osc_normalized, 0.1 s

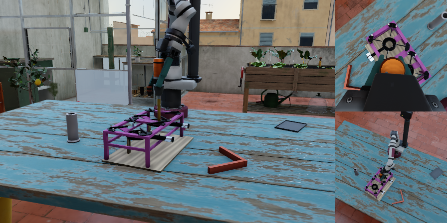R 478 71 236, 30 -31 -90, -72 -70 0, 34. Camera 1343 339 364, -94 -25 -24, -26 97 1

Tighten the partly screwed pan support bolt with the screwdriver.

[0.000, 0.000, 0.000, 0.000, 0.000, 0.000, 1.00]
